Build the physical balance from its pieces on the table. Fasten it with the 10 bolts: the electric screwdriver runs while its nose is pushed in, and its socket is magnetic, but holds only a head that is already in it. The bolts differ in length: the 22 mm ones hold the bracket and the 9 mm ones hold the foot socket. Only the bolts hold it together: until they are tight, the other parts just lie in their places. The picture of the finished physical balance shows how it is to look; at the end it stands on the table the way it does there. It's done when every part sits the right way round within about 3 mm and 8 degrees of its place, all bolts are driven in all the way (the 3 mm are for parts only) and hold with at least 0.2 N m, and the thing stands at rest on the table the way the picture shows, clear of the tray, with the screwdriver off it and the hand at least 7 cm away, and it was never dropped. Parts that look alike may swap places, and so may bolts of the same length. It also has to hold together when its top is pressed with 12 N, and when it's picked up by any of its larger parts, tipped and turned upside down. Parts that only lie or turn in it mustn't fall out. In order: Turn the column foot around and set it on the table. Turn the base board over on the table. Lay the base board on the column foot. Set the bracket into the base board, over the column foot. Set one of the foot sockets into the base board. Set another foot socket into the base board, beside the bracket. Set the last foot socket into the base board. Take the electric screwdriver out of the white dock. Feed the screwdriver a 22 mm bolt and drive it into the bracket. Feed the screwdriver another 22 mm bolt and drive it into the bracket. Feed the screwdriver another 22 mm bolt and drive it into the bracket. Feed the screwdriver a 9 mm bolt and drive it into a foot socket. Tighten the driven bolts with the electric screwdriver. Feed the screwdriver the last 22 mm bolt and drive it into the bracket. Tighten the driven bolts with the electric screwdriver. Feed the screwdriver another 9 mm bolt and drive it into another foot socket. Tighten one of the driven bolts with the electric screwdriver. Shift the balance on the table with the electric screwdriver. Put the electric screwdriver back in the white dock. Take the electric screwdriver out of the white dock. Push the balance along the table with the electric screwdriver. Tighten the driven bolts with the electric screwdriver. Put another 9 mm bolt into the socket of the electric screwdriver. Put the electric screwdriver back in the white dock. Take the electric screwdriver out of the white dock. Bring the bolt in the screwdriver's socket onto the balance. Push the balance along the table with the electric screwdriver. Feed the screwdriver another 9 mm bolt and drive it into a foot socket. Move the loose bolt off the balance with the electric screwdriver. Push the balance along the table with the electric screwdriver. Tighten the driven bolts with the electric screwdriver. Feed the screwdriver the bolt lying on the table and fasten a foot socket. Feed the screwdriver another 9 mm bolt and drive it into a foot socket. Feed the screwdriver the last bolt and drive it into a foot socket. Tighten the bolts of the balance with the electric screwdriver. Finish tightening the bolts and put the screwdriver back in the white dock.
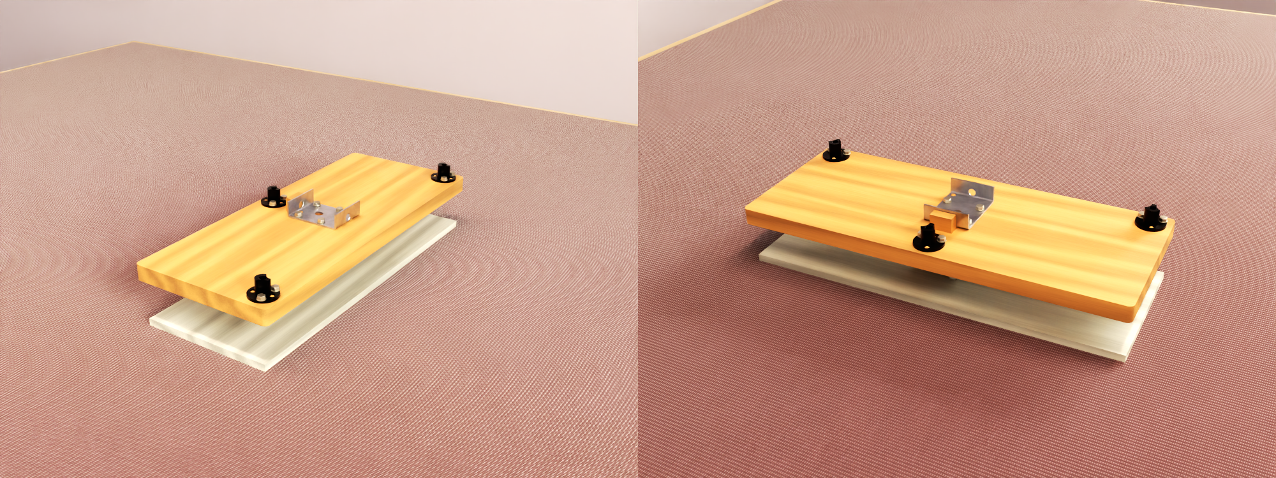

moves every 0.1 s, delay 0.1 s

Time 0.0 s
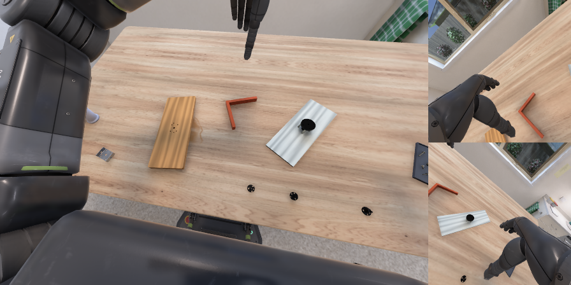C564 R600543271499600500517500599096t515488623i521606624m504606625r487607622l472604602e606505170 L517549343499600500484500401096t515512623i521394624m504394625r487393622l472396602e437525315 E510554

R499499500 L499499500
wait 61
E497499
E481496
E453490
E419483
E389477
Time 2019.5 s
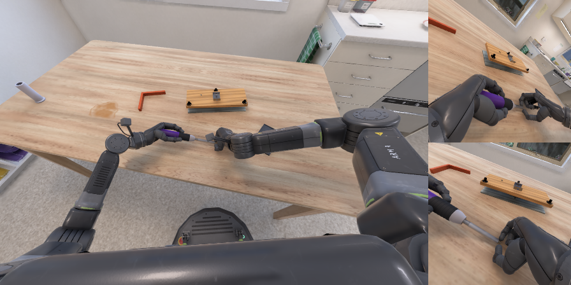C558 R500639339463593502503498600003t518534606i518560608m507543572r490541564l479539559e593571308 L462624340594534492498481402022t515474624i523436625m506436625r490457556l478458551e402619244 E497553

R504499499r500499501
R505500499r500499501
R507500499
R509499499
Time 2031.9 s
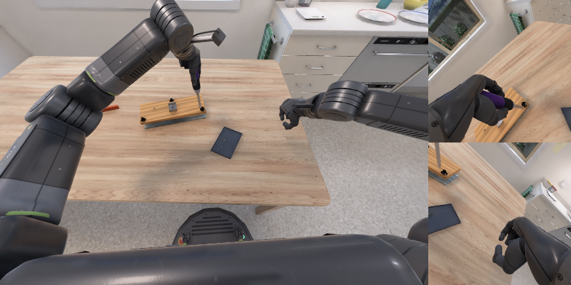C558 R565601335499600500494500600002t518534607i518560608m507543574r490540566l479539560e631541265 L483578370500600500494500400023t515474624i523436625m506436625r490457556l478458551e419557304 E497553

hold
hold
hold
hold
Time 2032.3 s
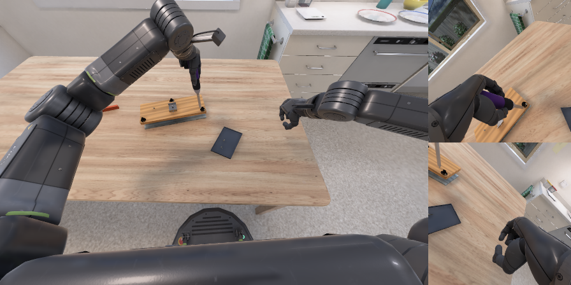C558 R565601335499600500494500600002t518534607i518560608m507543574r490540566l479539560e631541265 L483578370500600500494500400023t515474624i523436625m506436625r490457556l478458551e419557304 E497553

hold
hold
hold
hold
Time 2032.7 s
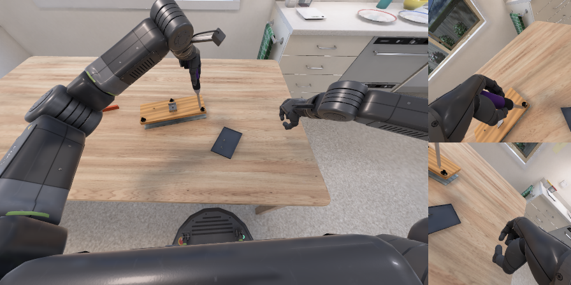C558 R565601335499600500494500600002t518534607i518560608m507543574r490540566l479539560e631541265 L483578370500600500494500400023t515474624i523436625m506436625r490457556l478458551e419557304 E497553

hold
hold
hold
hold
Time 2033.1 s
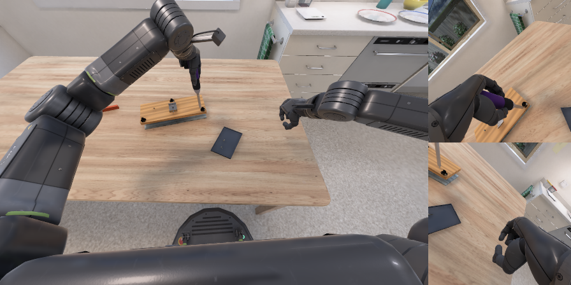C558 R565601335499600500494500600002t518534607i518560608m507543574r490540566l479539560e631541265 L483578370500600500494500400023t515474624i523436625m506436625r490457556l478458551e419557304 E497553

hold
hold
hold
hold
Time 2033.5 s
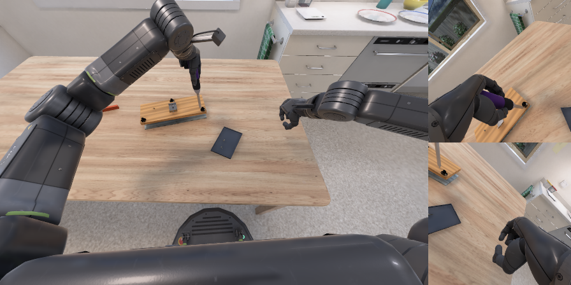C558 R565601335499600500494500600002t518534607i518560608m507543574r490540566l479539560e631541265 L483578370500600500494500400023t515474624i523436625m506436625r490457556l478458551e419557304 E497553

hold
hold
hold
hold
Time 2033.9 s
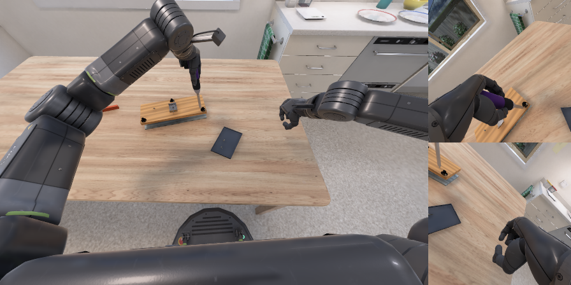C558 R565601335499600500494500600002t518534607i518560608m507543574r490540566l479539560e631541265 L483578370500600500494500400023t515474624i523436625m506436625r490457556l478458551e419557304 E497553

hold
hold
hold
hold
